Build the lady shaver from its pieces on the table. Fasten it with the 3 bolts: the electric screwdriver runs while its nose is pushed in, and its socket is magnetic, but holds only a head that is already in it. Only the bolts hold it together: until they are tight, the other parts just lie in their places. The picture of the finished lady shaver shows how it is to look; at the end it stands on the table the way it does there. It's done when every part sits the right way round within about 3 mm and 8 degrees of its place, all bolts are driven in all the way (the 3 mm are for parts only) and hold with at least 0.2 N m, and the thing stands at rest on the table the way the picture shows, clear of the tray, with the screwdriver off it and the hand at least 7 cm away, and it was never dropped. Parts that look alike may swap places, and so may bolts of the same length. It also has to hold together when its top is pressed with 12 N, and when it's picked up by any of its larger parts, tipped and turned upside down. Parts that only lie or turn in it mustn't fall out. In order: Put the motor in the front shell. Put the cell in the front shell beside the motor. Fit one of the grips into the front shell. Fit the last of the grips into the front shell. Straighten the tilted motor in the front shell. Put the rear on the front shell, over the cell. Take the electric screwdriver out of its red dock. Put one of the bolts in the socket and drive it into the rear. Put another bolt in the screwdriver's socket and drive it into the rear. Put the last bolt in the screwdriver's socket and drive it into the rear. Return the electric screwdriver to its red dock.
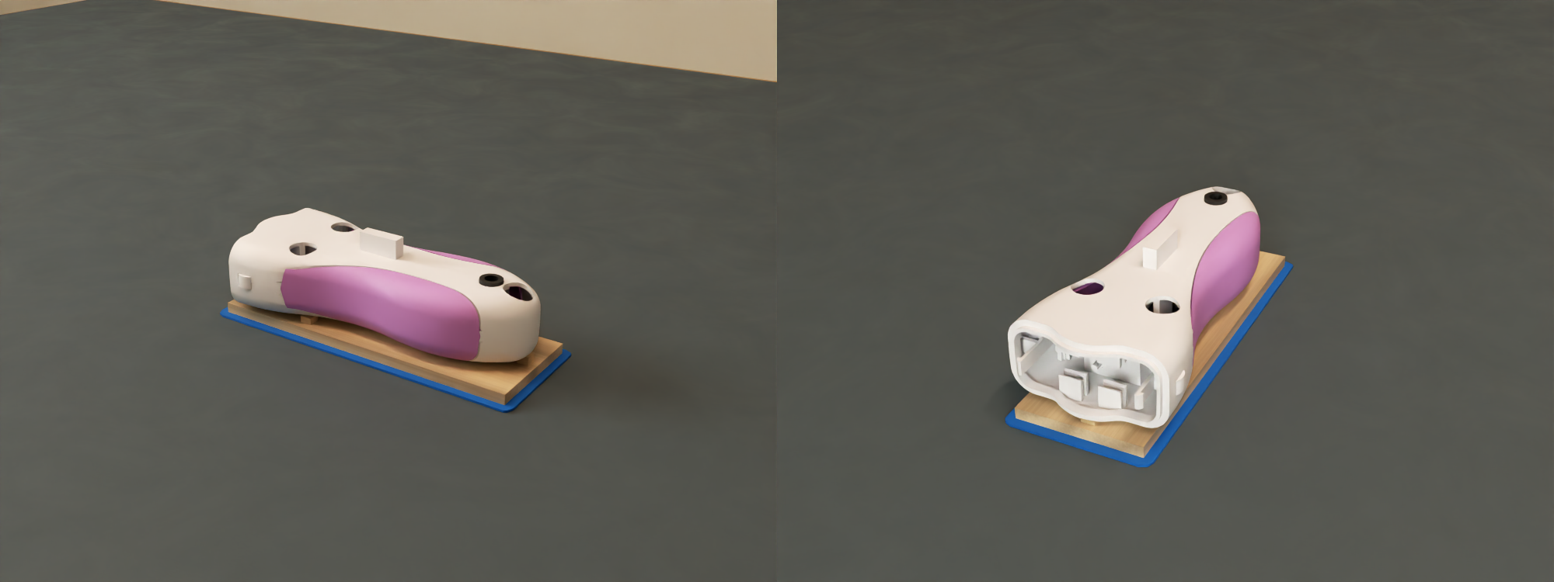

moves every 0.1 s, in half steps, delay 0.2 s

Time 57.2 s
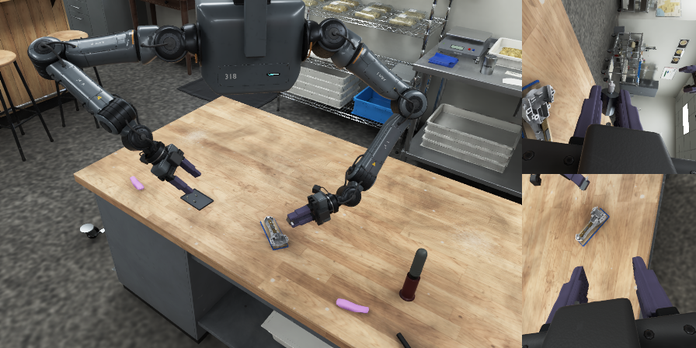C535 R456688502567574505478527406054e351608539 L527728507409523464473404507020e623647565

R587544506483476486500
R587544506482476487500
R587544506480478486500
R587544506480480486500
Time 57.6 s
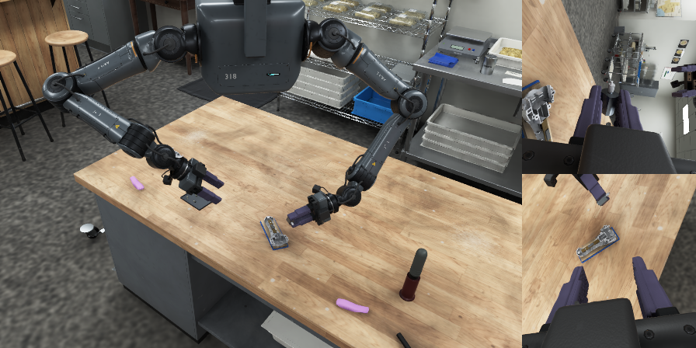C535 R475698504574566509499515401054e359632532 L527728507410523464473404507020e623647565

R586542503481480489500
R588542497481478489500
R588542494481478489500
R580540498483484490500
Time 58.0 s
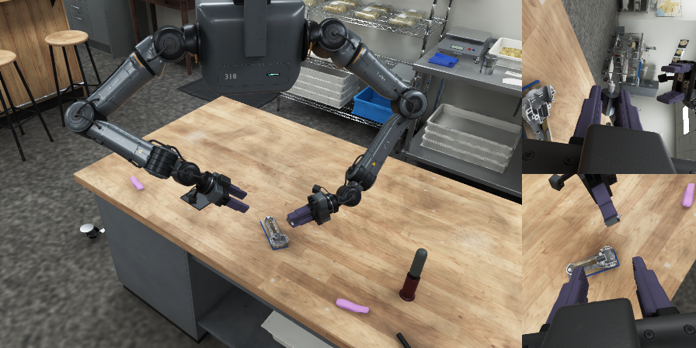C535 R495708505579560513517500401054e373650527 L527728507410523464473404507020e623647565

R572536502486488492500
R561534507491492496500
R556530508497496498500
R549528511
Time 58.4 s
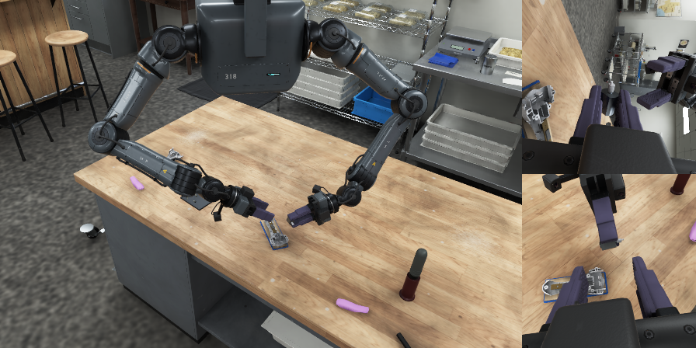C535 R513717505581556517530485406054e388662522 L527728507410523464473404507020e623647565

R545528510e539518494
R536528508
R529522504
R518512503
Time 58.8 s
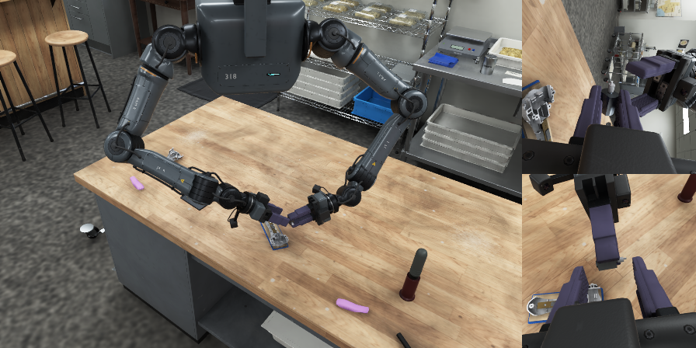C535 R524723507582555518532484406054e399668520 L527728507410523464473404507020e623647565

hold
R500500500
hold
hold
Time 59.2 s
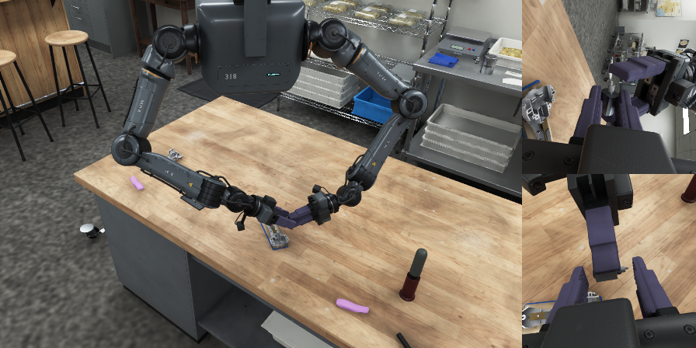C535 R529726508582555518531484406054e403669520 L527728507410523464473404507020e623647565

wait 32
R500500500498500499500
R501502498499498494500
R504504498500498493500
R508506499
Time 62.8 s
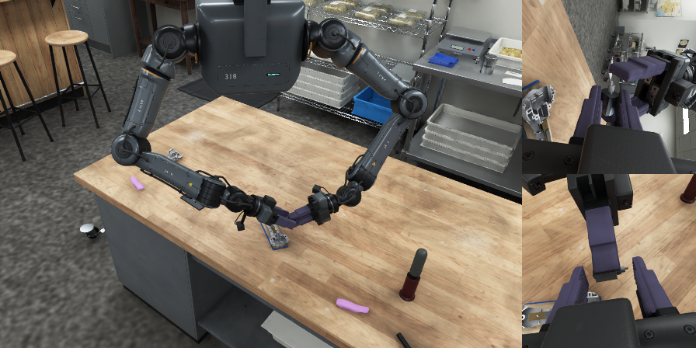C535 R529726508582554517531483407054e403669520 L527728507410523464473404507020e623647565

R509506501
hold
hold
R500500500500500500497
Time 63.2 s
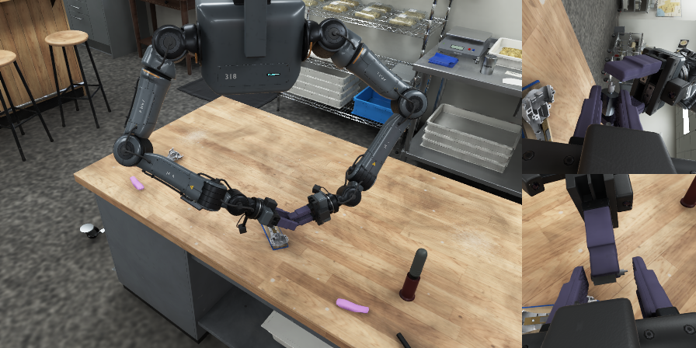C535 R530728508583552518531482407054e404670521 L527728507410523464473404507020e623647565

hold
hold
hold
R500500500500500500497
hold
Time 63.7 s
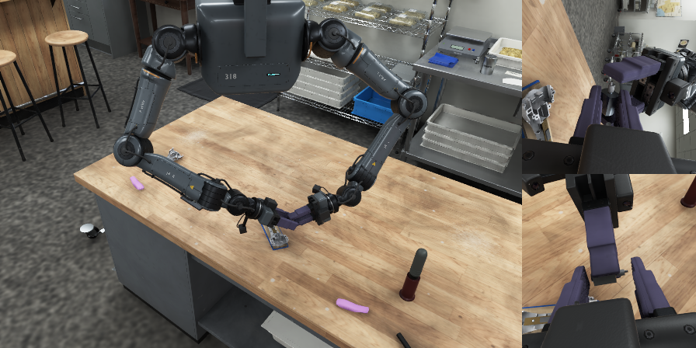C535 R530728508583552518531482407051e404670521 L527728507410523464473404507020e623647565

R501500498500500500497
hold
R500500500500500500497
hold
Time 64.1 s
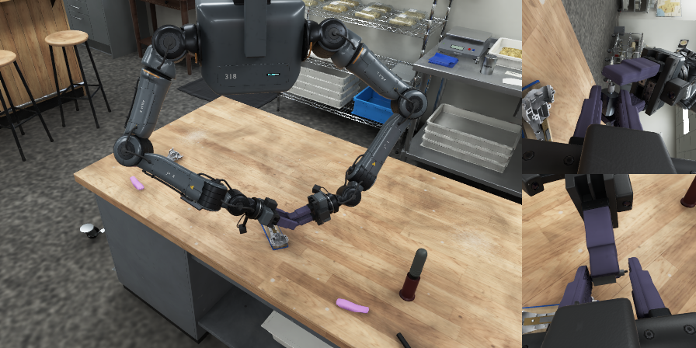C535 R530728508583552518531482407045e404670521 L527728507410523464473404507020e623647565

R500500500500500500497
hold
R500500500500500500497
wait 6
L500500500500500500515
hold
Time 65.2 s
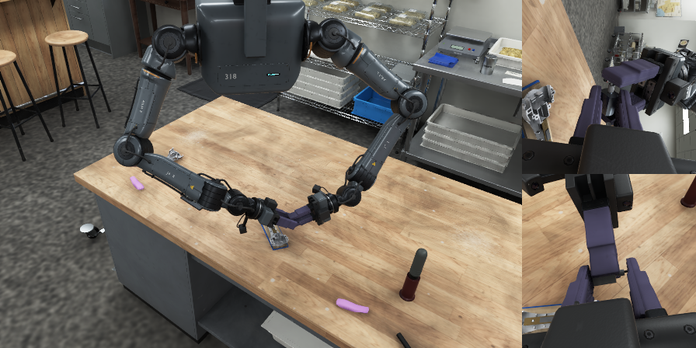C535 R530728508583552518531482407041e404670521 L527728507410523464473404507020e623647565

hold
hold
hold
L510498503e505492496
L526496509
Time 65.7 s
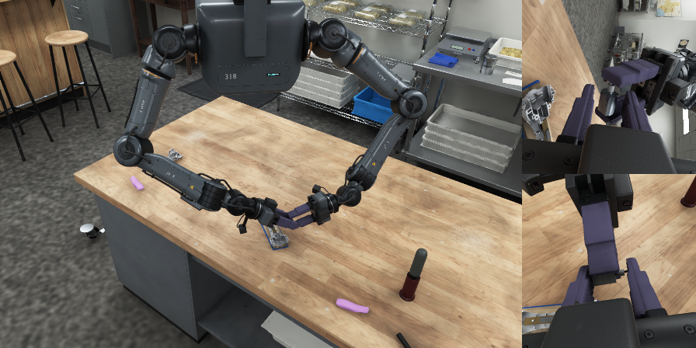C535 R530728508583552518531482407041e404670521 L527728507410523464473404507035e623647565

L537492514
L542492520
L539492518
L528492513
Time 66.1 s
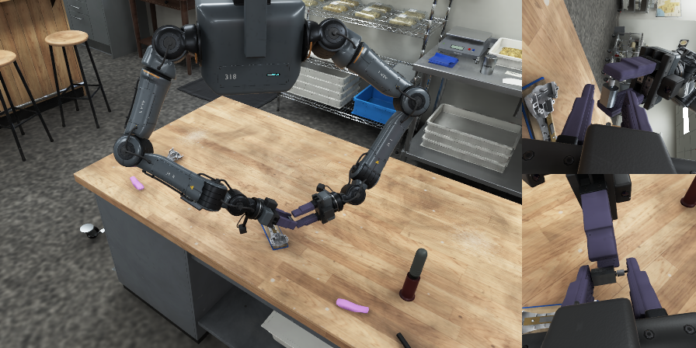C535 R530728508583552518531482407041e404670521 L532727509410523464473404507035e625644566

L515494506
hold
hold
hold
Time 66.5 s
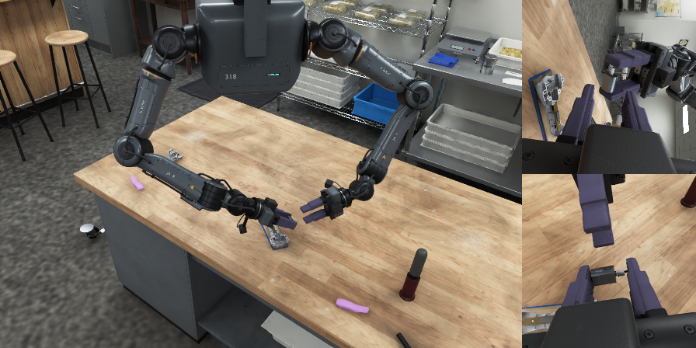C535 R530728508583552518531482407041e404670521 L538725512410523464473404507035e628641570

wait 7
R500500500497502500500 L503500502
R507500500486506502500 L520494507
R512502504475510504500 L540488516502498501500
R518500506460516508500 L561480524
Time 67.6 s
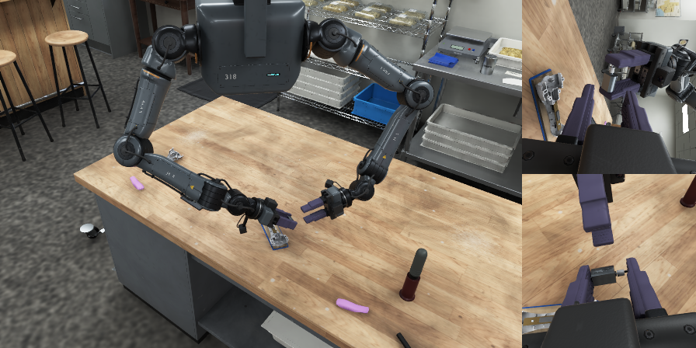C535 R530728508583553517531482407041e404671521 L539726512410523464473404507035e628641570

R517498504450522516500 L576476532500498503500
R508496499449526523500 L582474537
R497496493453528531500 L581476538
R483500493465530539500 L578472536
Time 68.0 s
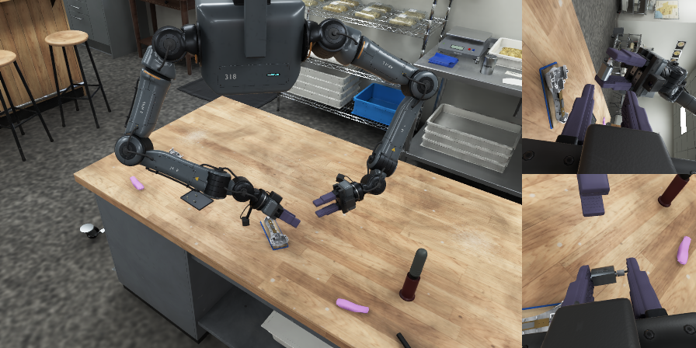C535 R534728508580560492523457413041e403674528 L551721517410522463474404506035e632634576

R472506495476530544500 L575468536
R464516506490526552500 L576466538
R456526520505524555500 L581466538
R458530534520518554500 L578468536498502499500
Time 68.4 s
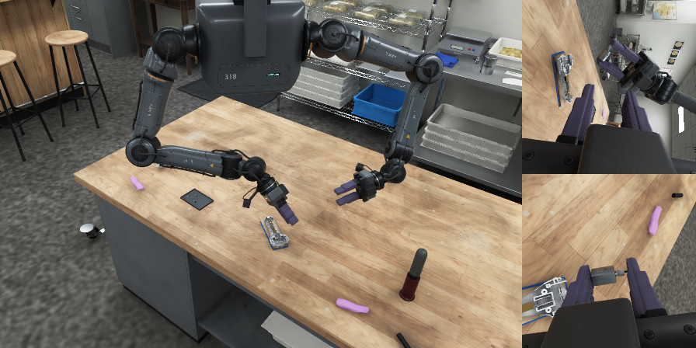C535 R530728507556572459520440422041e409678534 L569715526410522463474404506035e636623585

R467532543534512549500 L566472532
R479540544535508537500 L549476525500502500500
R488546533530504524500 L533484519
R496550517518502513500 L519490508500502500500
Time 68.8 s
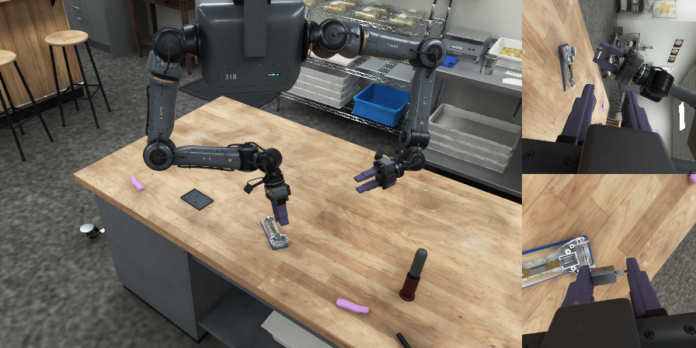C535 R522735513518592466530462413041e422682537 L585708534410523463473404507035e638613592

R497554505507500505500
R498546499
R498534499
R501518498
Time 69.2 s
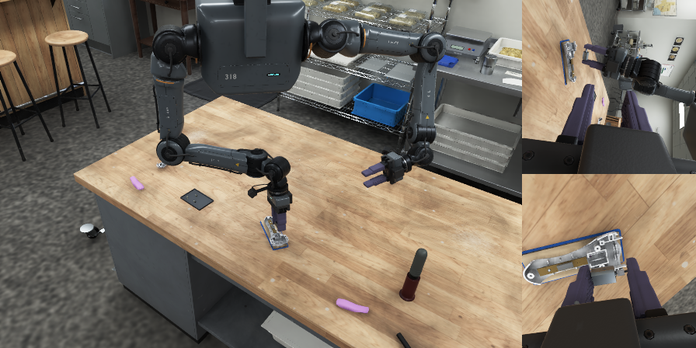C535 R520746518506598480532479408041e429685549 L590705536409523464473404507035e638610594

hold
R500500500
hold
hold
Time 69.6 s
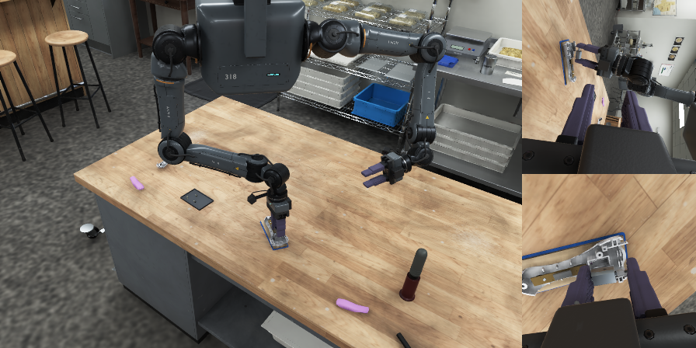C535 R520751518506598480532479408041e429686551 L590705536409523464473404507035e638611594

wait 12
R500504500
R501516498500502500500
R500522500
R502518501499502502500
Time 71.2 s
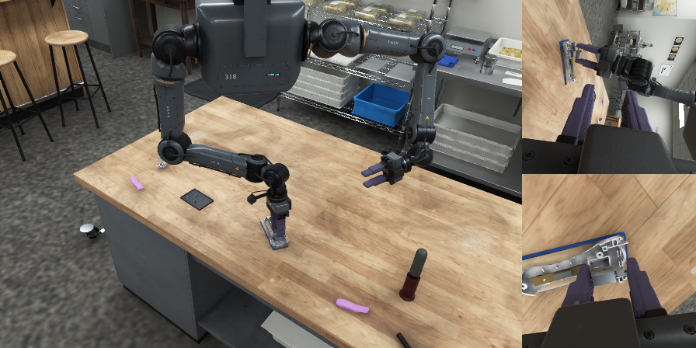C535 R520752518506598479532478408041e429686551 L590705536409523464473404507035e638611594

R500512503
R499506502
R498504503504500501500
R498504503510500503500
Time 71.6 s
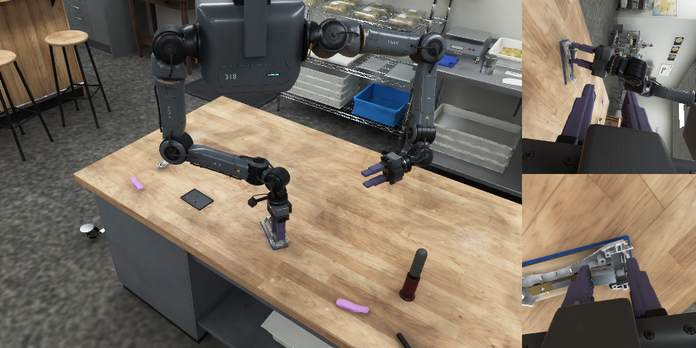C535 R520755518505598479531478407041e431686551 L590705536409523464473404507035e638611594

R498506503514500505500
R498506503515500506500
R497504500515500506500
R497504500515500506500
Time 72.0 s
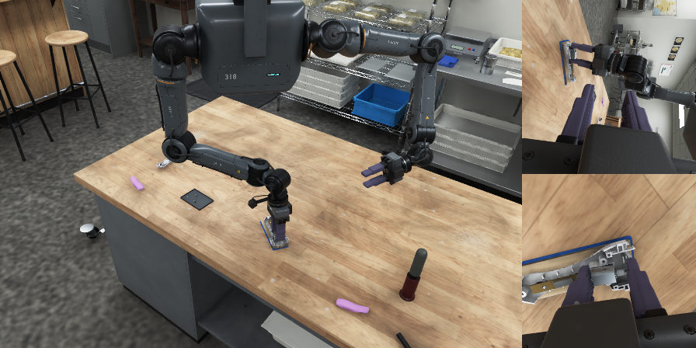C535 R520756519504599485531485406041e433686555 L590706536409523464473404507035e638611594

R499502502512500504500
R502504501509500501500
R500504500506500502500
hold
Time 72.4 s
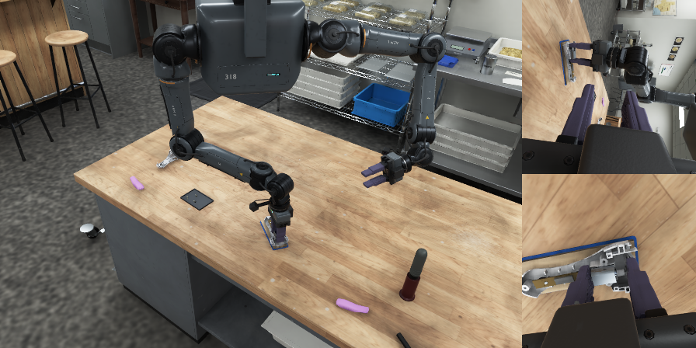C535 R520757519500600496532497405041e439686558 L590705536409523464473404507035e638611594

hold
hold
hold
hold
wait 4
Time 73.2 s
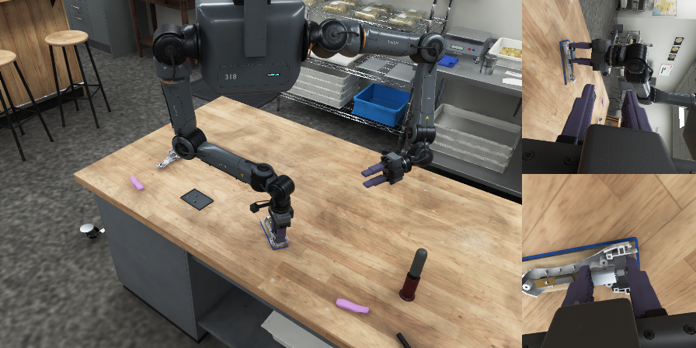C535 R520757519499600499532499405041e440686559 L590705536409523465473404507035e638611594

hold
hold
hold
R500502500500500500506
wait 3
R500500500
R500492500
R500482500
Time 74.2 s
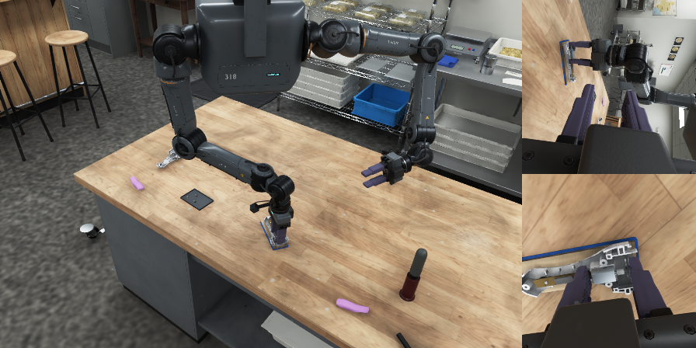C535 R520757518499600499532500405047e440686559 L590705536409523464473404507035e638611594

R500470500
R500462500
R499460502
R496466502
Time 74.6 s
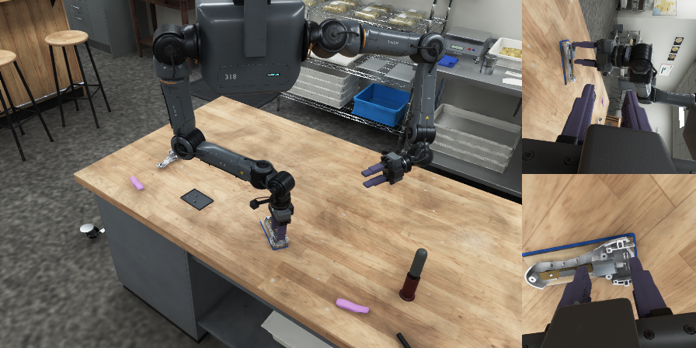C535 R520752519499600499531499405047e439686559 L590705536409523465473404507035e638611594

R497480500
R500494500
hold
hold
